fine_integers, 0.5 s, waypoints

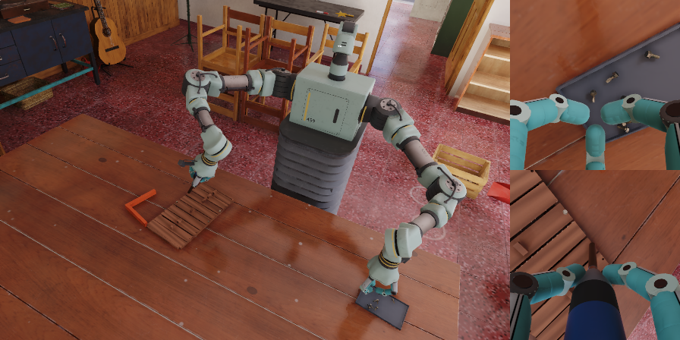R 485 -343 116, -8 -45 -89, -96 -22 20, 21, tips 0 -19 146, 15 8 146, -18 8 146. L 549 381 30, 1 0 -100, 11 99 0, 14, tips 0 15 133, 13 -7 132, -13 -7 132. Base. Camera 1290 244 997, -71 -30 -64, -45 89 8
48479,-34278,11629,21490,-16397,2930,2133,0,-1894,14558,1479,849,14599,-1842,777,14589,54890,38125,3010,1709,31285,-48,1354,0,1483,13251,1271,-717,13246,-1305,-717,13217,0,0,0

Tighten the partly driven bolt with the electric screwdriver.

48563,-33562,12429,21176,-16175,3153,613,-200,254,13409,-569,75,13407,681,-1315,12567,54824,38034,3008,1706,31283,-30,1363,0,1458,13279,1280,-719,13240,-1315,-716,13211,-3,17,-2
